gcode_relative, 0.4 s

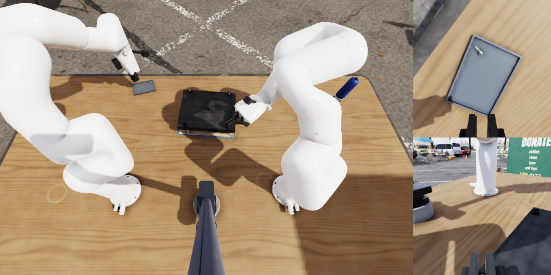R 328 -108 96, -54 82 -20, 83 56 0, 6. L 589 354 100, 0 0 -100, -76 -65 1, 10. Head 0 63. Camera -97 0 788, 45 0 -89, 0 -100 0

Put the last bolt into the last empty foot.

T1 G91 G1 X0.0 Y0.0 Z0.0 A0.0 B0.0 C0.0 S21.1
